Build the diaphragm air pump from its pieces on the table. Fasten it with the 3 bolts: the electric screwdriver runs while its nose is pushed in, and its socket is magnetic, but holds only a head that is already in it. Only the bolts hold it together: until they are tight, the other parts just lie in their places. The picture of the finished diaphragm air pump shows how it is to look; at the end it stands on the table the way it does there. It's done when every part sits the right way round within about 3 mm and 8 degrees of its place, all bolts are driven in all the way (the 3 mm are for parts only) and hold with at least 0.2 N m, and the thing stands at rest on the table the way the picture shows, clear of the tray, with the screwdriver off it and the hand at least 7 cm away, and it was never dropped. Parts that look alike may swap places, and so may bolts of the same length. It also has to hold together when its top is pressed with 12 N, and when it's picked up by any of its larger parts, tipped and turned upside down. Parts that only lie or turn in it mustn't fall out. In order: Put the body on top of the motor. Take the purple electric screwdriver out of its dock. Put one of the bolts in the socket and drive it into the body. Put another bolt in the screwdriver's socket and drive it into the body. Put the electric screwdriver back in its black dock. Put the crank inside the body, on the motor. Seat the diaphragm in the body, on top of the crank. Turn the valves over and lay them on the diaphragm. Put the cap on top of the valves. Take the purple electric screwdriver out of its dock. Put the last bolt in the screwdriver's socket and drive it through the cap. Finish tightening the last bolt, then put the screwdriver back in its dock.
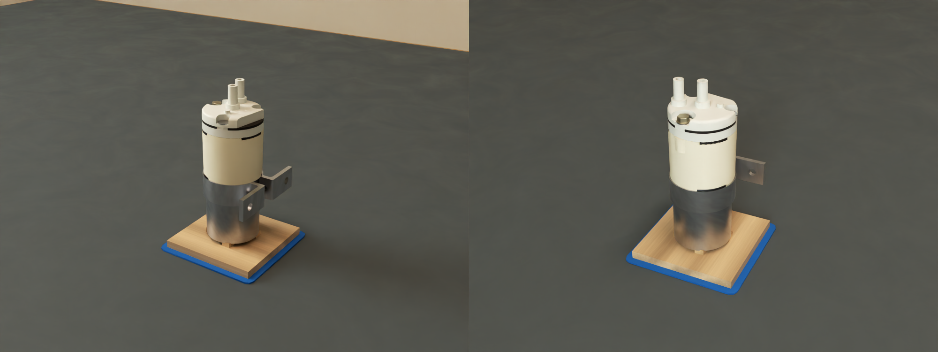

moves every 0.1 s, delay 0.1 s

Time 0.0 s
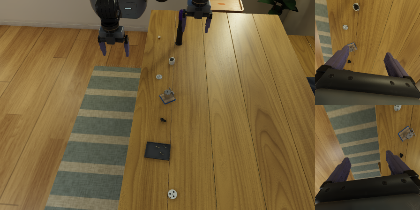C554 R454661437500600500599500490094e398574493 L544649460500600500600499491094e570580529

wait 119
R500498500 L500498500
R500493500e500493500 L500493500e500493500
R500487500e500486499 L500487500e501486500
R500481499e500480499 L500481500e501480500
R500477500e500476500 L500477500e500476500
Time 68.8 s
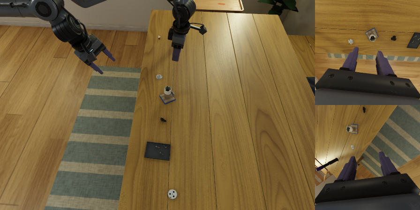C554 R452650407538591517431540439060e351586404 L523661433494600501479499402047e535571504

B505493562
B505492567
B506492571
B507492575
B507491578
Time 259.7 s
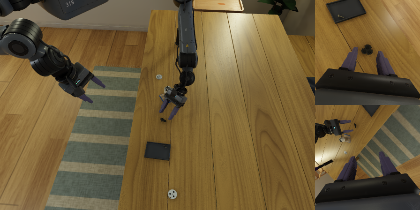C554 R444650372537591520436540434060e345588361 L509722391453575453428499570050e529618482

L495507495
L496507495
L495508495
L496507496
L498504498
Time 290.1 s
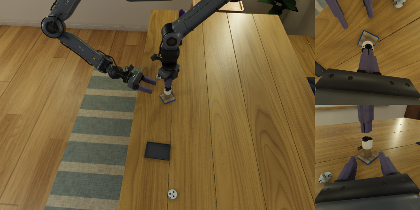C554 R496715432592519466468487406060e378650474 L514703425501600501575499566002e569586438

hold
hold
hold
Le515524499
hold
hold
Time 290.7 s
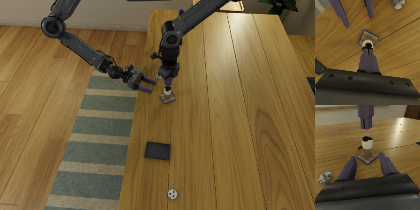C554 R496715432592519466468487406060e378650474 L513702425500600501574499567002e572589438

hold
hold
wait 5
L500502500
L500506500
L500510500
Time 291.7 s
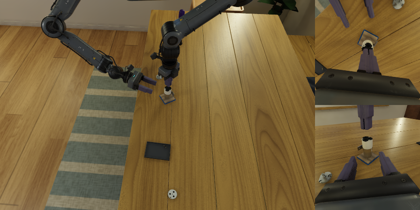C554 R496715432592519466468487406060e378650474 L513702425501600501574499568002e573591438

L500512500
L499512500
L499511500
L500509500
L500507500
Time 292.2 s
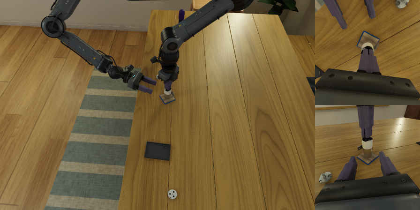C554 R496715432592520466468487406060e378650474 L513708425501600501574499568002e572595438

L500506500500499500500
L500506500500497500500
L500506501500493500500
L500507501500491500500
L500507501500498500500
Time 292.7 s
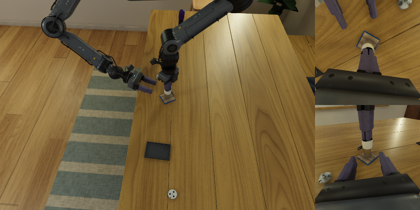C554 R496715432592519466468487406060e378650474 L513710425501600501570499571002e571596438

L500507501500507500500
L500507501500513500500
L500507501500514500500
hold
L500506501500499501500
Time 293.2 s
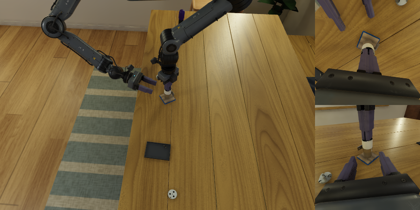C554 R496715432592519466468487406060e378650474 L513710425502600500578498562002e570596437

L500505501500492501500
L500501501500489501500
L500493501
L500483501500499500500
L500480499500502500500
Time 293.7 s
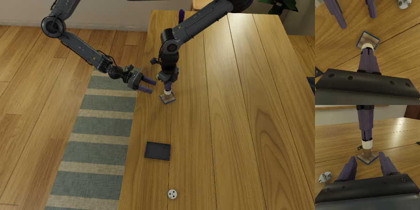C554 R496715432592520466468487406060e378650474 L513709425501600501572499570002e572596438

L500484500500503500500
L500492501
L500497500
hold
hold
